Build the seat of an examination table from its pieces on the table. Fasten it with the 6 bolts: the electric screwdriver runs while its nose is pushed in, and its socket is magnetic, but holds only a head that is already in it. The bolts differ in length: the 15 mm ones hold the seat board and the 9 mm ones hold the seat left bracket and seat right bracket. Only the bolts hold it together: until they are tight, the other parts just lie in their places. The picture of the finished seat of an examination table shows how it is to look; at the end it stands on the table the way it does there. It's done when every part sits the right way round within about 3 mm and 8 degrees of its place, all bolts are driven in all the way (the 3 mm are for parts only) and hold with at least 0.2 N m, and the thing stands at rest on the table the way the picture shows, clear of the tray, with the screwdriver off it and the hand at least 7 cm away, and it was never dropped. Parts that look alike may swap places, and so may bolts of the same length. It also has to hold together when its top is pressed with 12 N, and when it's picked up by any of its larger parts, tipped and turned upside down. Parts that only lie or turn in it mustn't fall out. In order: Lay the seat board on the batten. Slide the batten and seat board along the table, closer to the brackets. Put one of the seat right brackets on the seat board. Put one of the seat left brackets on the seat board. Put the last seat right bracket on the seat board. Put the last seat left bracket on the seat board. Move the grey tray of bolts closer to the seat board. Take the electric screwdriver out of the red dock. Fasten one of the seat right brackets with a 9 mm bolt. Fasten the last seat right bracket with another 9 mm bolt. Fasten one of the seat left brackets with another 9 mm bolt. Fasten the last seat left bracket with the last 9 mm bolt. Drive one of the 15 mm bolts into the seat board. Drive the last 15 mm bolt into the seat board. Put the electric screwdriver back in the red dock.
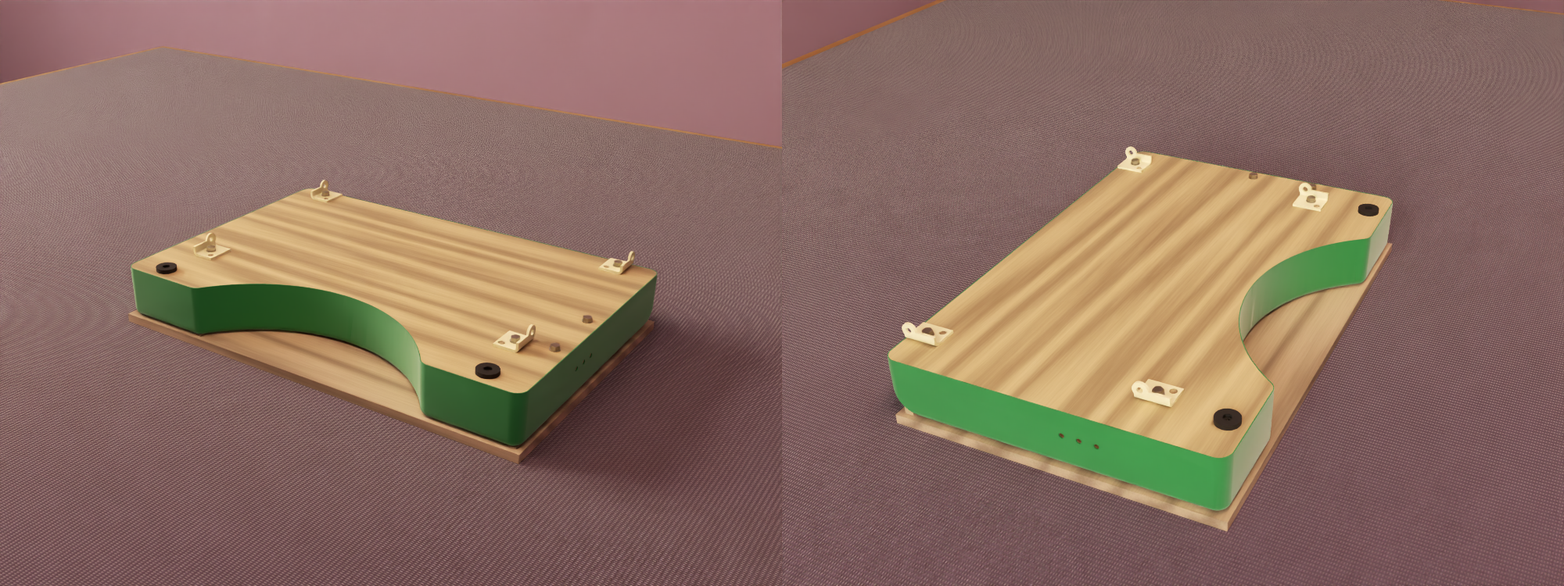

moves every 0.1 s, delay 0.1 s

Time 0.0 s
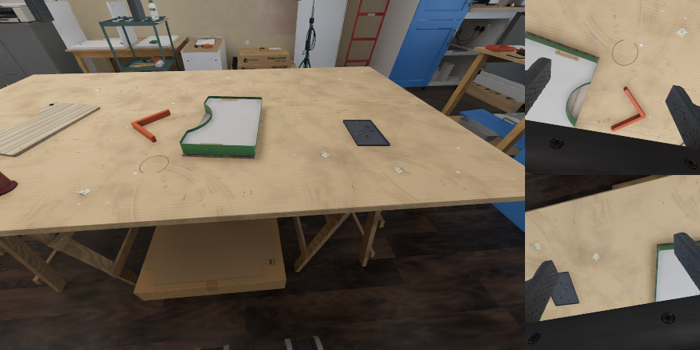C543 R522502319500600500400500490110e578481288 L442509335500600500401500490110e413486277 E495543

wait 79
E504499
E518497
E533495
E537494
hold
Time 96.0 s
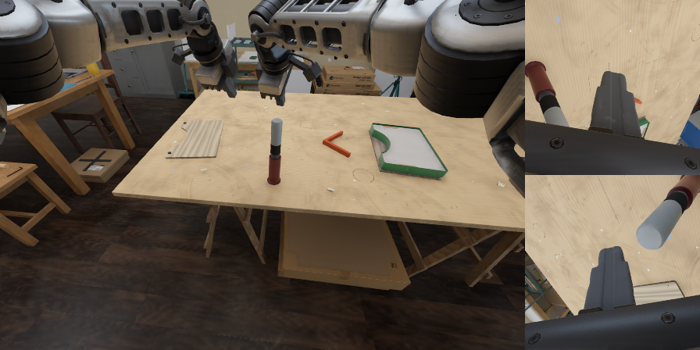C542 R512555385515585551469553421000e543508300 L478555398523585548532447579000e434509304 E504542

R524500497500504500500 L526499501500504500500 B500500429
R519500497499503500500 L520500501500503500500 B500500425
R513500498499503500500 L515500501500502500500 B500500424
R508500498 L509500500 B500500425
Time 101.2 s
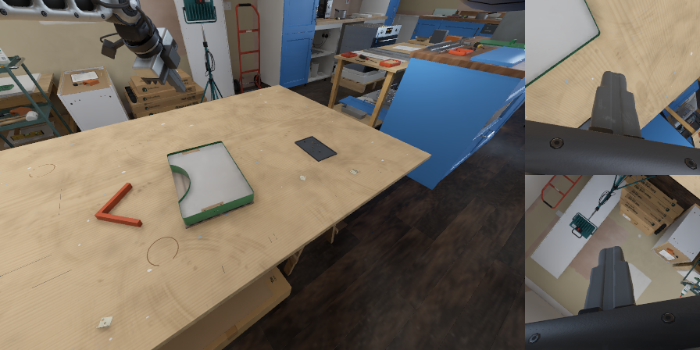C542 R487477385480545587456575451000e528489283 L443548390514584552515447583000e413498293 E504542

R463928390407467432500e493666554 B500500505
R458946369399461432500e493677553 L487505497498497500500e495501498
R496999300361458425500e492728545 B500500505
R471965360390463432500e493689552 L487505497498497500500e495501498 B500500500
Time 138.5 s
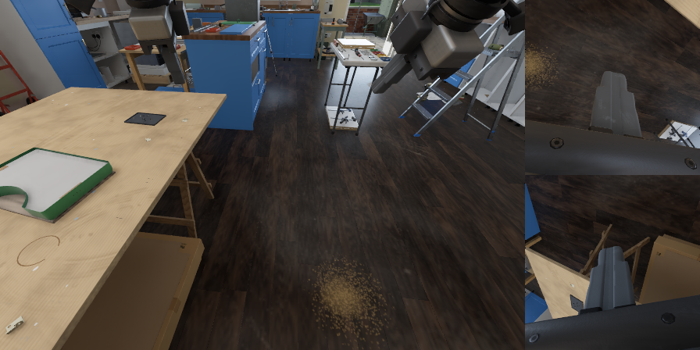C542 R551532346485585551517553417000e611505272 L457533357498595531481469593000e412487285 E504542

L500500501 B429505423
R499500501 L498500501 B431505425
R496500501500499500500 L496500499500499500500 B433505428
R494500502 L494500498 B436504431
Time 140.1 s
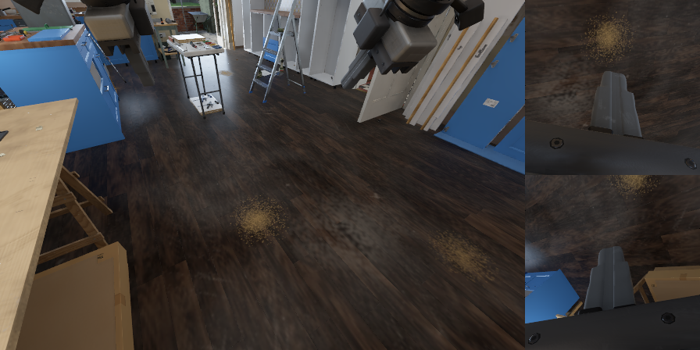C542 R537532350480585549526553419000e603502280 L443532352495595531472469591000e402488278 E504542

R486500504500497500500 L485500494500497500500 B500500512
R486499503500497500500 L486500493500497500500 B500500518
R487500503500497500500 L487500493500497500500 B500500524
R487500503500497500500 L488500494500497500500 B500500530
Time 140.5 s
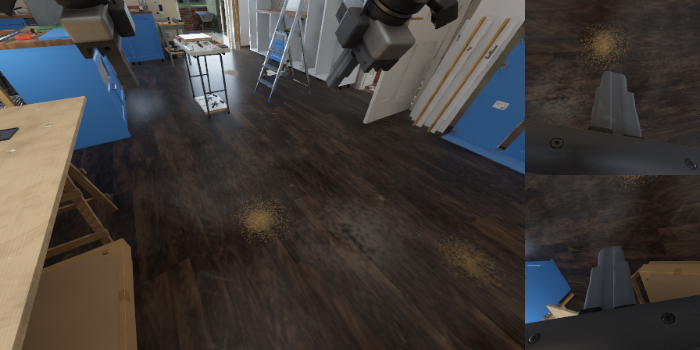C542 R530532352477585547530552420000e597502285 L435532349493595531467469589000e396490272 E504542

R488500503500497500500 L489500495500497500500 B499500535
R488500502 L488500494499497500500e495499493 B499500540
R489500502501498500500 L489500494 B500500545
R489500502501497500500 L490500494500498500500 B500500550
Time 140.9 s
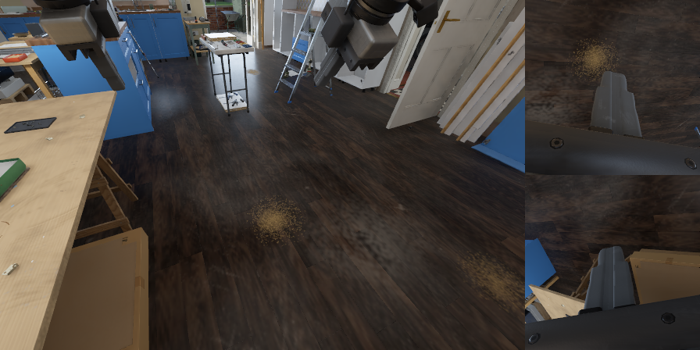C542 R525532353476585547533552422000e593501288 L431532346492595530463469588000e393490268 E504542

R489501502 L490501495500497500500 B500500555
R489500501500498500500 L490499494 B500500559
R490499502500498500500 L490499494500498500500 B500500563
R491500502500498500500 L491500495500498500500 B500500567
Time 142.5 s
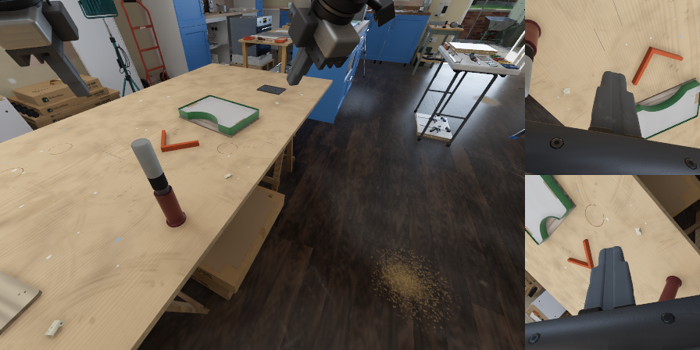C542 R513532355472585544540552425000e586501290 L420532339489595530456468584000e388494263 E504542

L501500500 B500500584
R501500499 L502500501 B500500583
R503499499 L502500502 B500500581
R504499499500501501500 L503500502499501500500 B500500579
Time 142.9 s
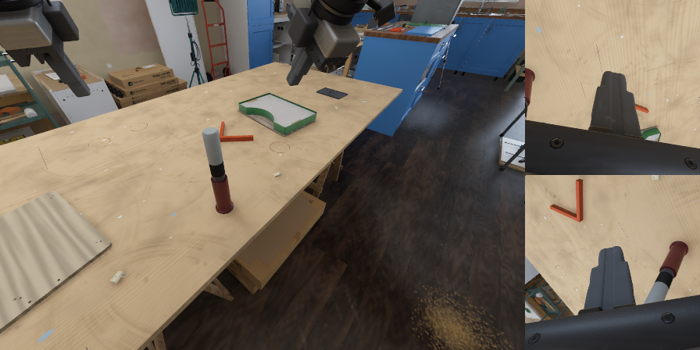C542 R513532354472585544540552425000e585501293 L420533340489595530456468584000e387494260 E504542

R504500499 L504499502 B500500576
R505500500500501500500 L505499503500501500500 B500500573
R506500500500502500500 L505500503 B500500570
R507500499 L506500503500501500500 B500500566
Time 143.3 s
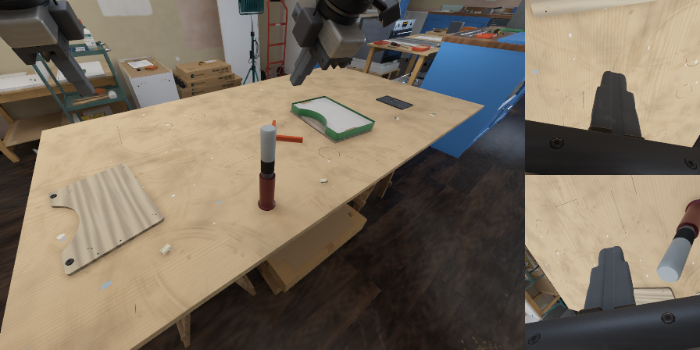C542 R515532354472585545539552424000e586501292 L422532341490595529457469585000e388493262 E504542

R508500499501501500500 L507500504500502500500 B500500563
R508500499501502500500 L507500505 B500500559
R508500499500502500500 L507500505500502500500 B500500554
R509500498500502500500 L509499505500502500500 B500500549
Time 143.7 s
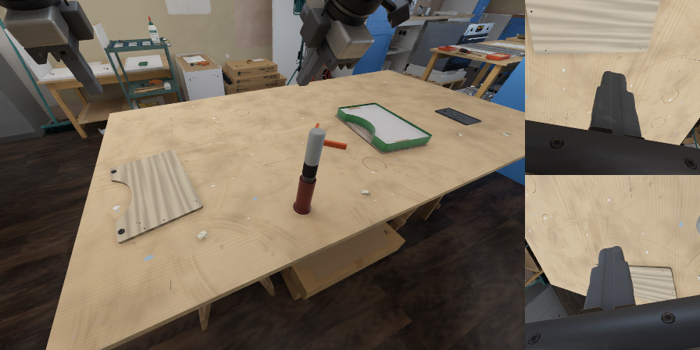C542 R518532354473585546537553424000e590502289 L424533342490595530459469586000e391492267 E504542

R510500498500502500500 L510499505500502500500 B500500544
R511500498500502500500 L510500505500502500500 B500500539
R511500498500502500500 L510501505500503500500 B500500534
R511500498500502500500e506497494 L511500506 B500500528
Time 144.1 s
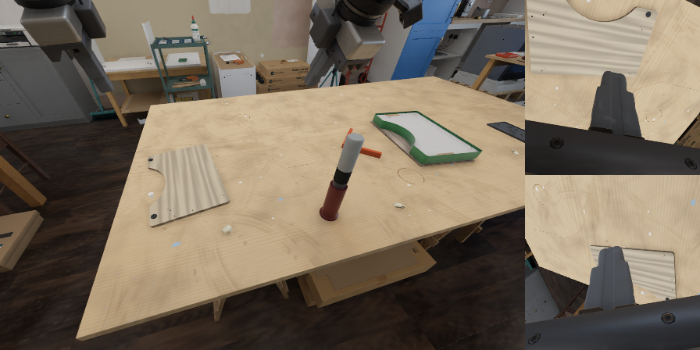C542 R523532353475585547534553422000e593502288 L429532345492595530462469587000e393491268 E504542

R511500498500503500500 L511500506500502500500 B500500522
R512500498500503500500 L512500506500503500500 B500500517
R512500498500502500500 L511500506500503500500 B500500512
R512500497500502500500 L511500506500503501500
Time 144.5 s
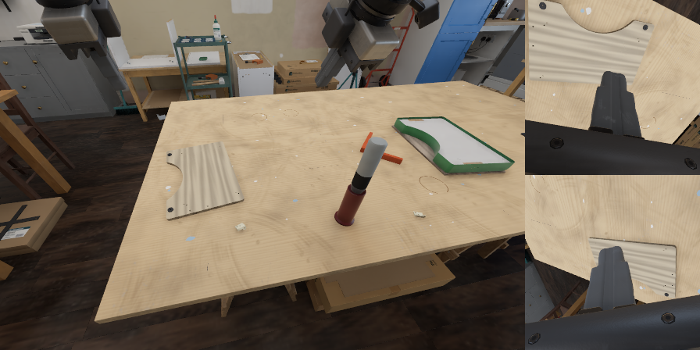C542 R527532353476585548532553421000e596501284 L433532347493595530465469588000e396490272 E504542

R512500497500503500500 L512500505
R511500497 L511500504500502500500e508495504
R506500498499501500500 L507500503
R502500499
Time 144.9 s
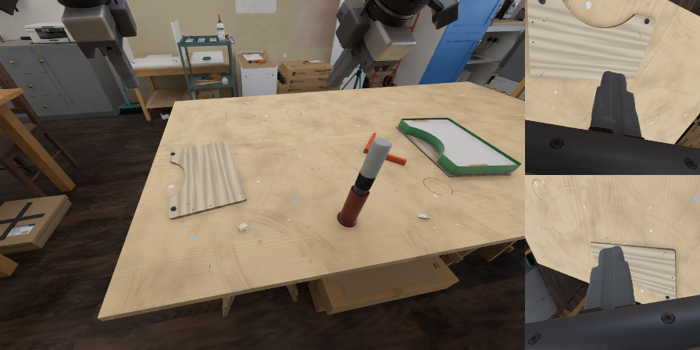C542 R532532351478585548529553420000e600502282 L438532349493595530468469590000e399488275 E504542

hold
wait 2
R501500500 L500500500
hold
hold
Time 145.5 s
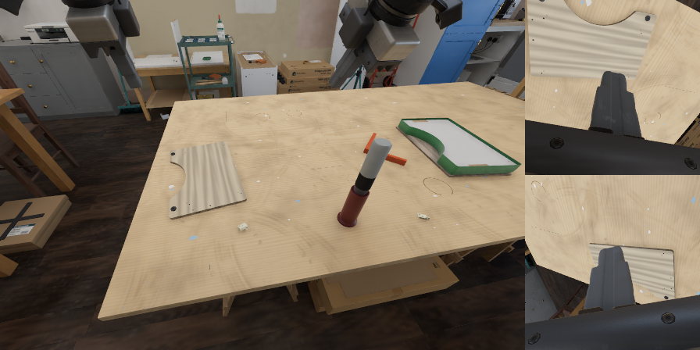C542 R533532351478585548529552420000e600502282 L438532350493595530468469590000e400488275 E504542

hold
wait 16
B506500500
B515500500
B520500500
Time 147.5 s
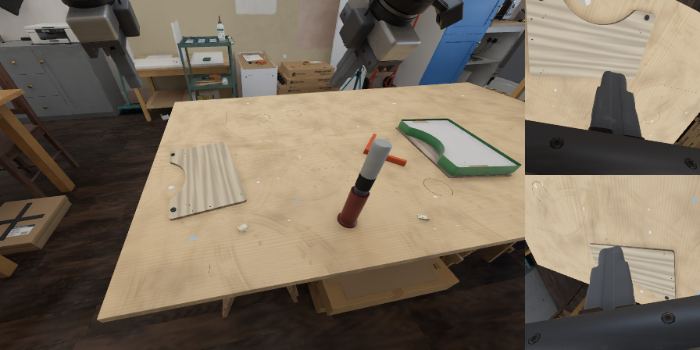C541 R533531351478585548529553420000e600502282 L438532350493595531468469590000e400488276 E504542

B515500500
hold
hold
hold
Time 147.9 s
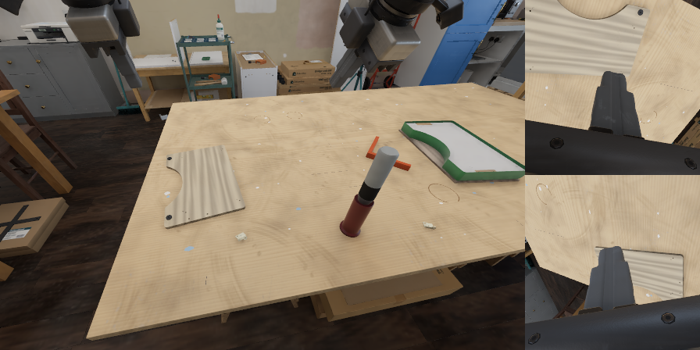C542 R533532351478585548529552420000e600502282 L438532350493595530468469590000e400488275 E504542

hold
hold
hold
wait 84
R497503501 L500504501
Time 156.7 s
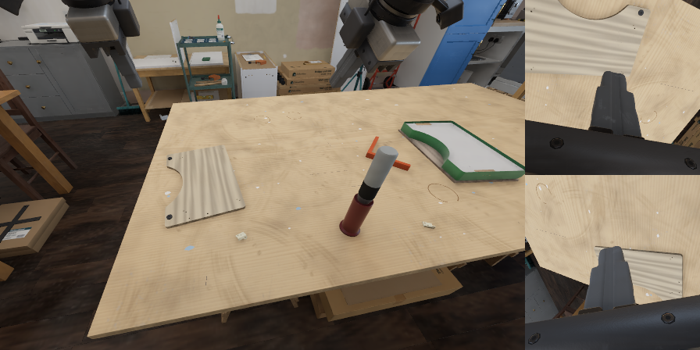C542 R533532351478585548529552420000e600502282 L438532350493595530468469590000e400488275 E504542

R492509504 L499512502
R485517508 L498523504
R478524512 L497533507
R473530514 L497541508e492520510
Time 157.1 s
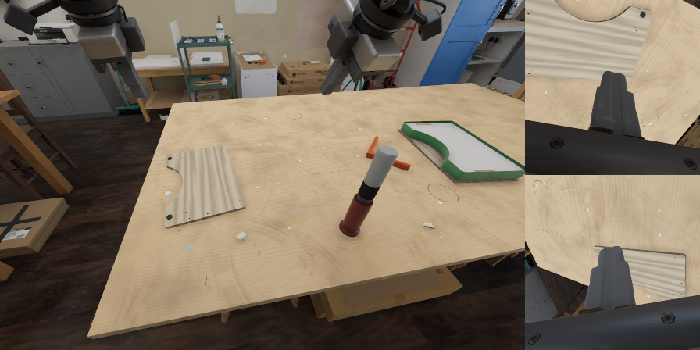C542 R527538354478585548529552420000e596504286 L438541352493595530468469590000e399491277 E504542

R470532516 L496546507
R468533517 L495548507
R468533516 L495547508500501500500e493526510
R467533516 L495547509
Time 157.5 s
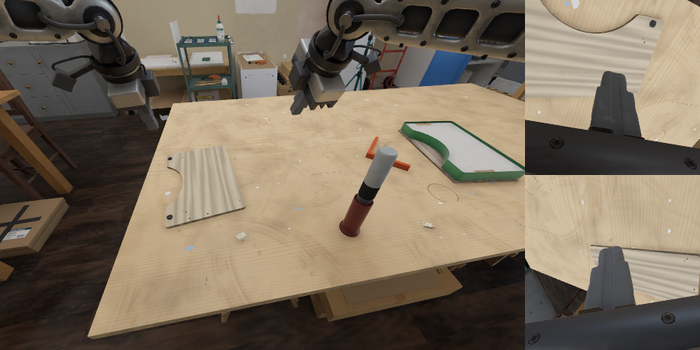C542 R515551360478585548529552420000e588507292 L436559354493595530469469590000e396498280 E504542

R466533516 L494547509
R467533516501501500500 L495546508501500500500e497525509
R468533516 L496545507
R467533516 L497541506
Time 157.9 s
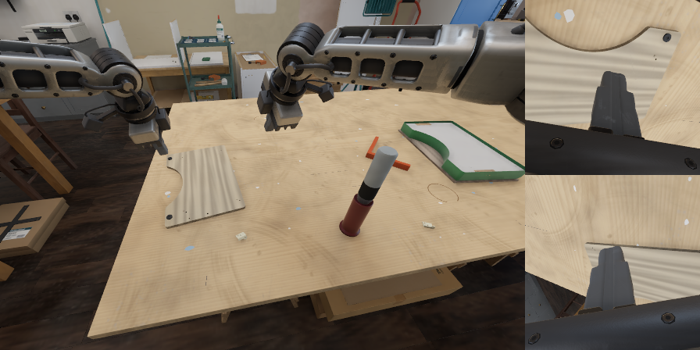C542 R500565367479585548528552420000e574514300 L434580358493595530469469590000e395509285 E504542

R467533516 L499535505
R470533516 L500528502
R473533515 L500521501e499515503
R478532512 L500512500
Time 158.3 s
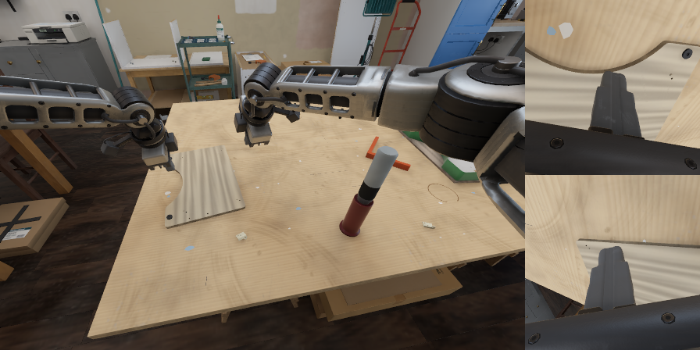C542 R487580373479585548528552420000e557523303 L433594360494595531469469590000e396516288 E504542

R485531509 L499505500
R493527505 L500501500
R498522502
R500514500
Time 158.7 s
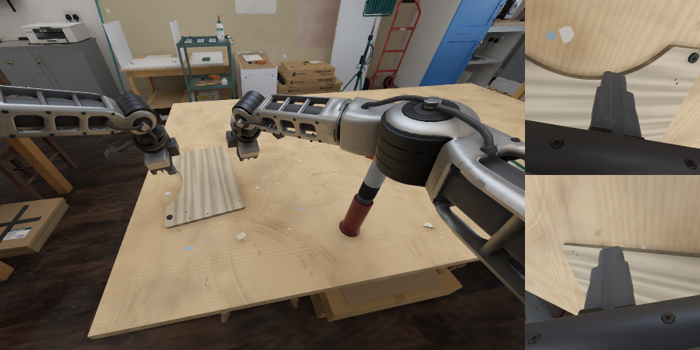C542 R481593376479585548528553420000e546533303 L433596360494595531469469590000e396520289 E504542

hold
R501501500
hold
hold
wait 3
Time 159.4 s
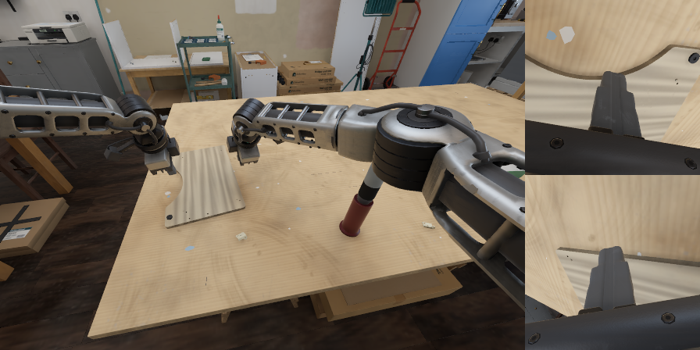C542 R481595376479585549528553420000e546535303 L433596360494595531469469590000e396520289 E504542

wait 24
R498505499 L501505499
R495513498 L502512498
R494517498 L502516498
R496516498 L502517499
R496515497500499499500 L502514500500499500500
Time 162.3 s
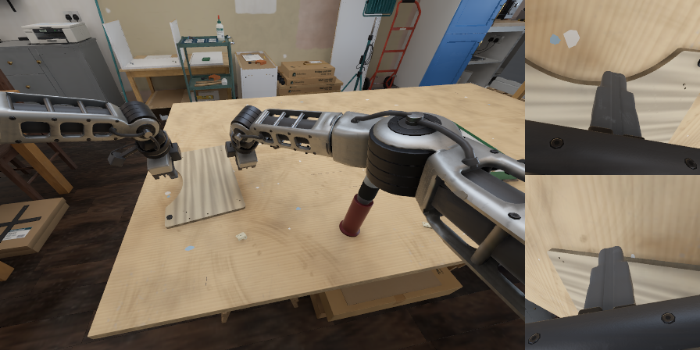C542 R480599376479585548528553420000e544537302 L434600359494595531469469590000e396521290 E504542

R496513498 L503512500
R495509498 L505508501
R494504498 L507504501
R493501498 L507501502
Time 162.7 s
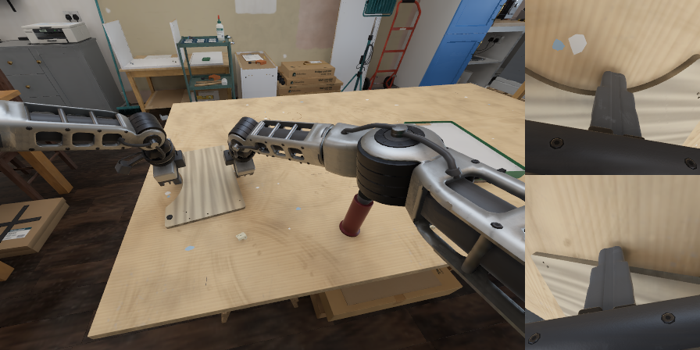C542 R478605375479585548529553420000e541540301 L435606359493595531468469590000e398524291 E504542

R493501498 L507501502
R492501497
L508500503
R492500496
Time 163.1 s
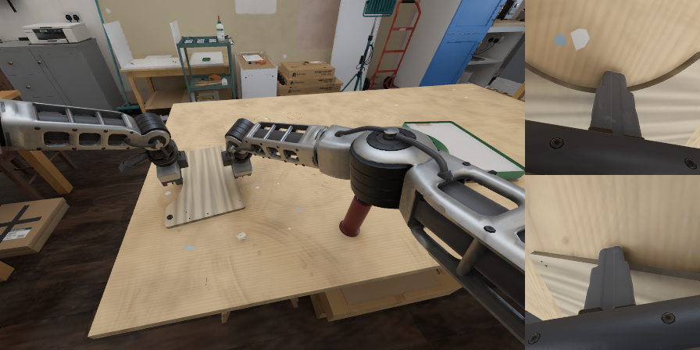C542 R477605375481585549529553420000e539541301 L436606360491595530468469590000e399524293 E504542

hold
hold
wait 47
R490500496 L510500503
R488499495 L512500504
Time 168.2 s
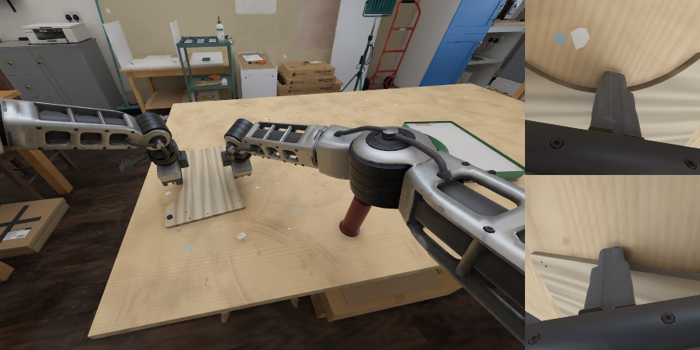C542 R477605375481585549529553420000e539541301 L436606360491595530468469590000e399524293 E504542

R487494494 L513495504
R486487494 L513487504
R487477494 L513475504
R487470494499496504500 L513465503502501496500
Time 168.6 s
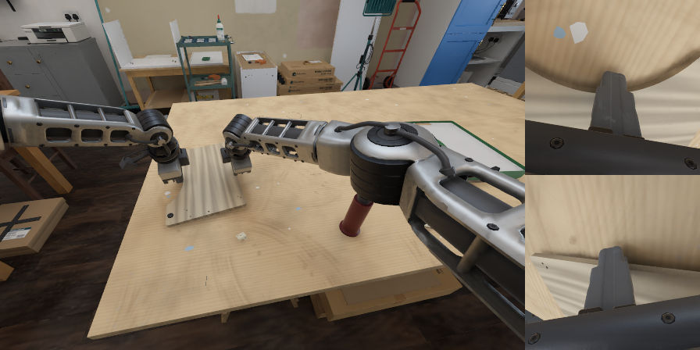C542 R477602375483585550529552420000e539539301 L437603360490595529468469590000e400523293 E504542

R487465494 L514461504
R488462494499496503500 L514460505
R489462494 L515460504502501497500
R490463495499496504500 L517459504
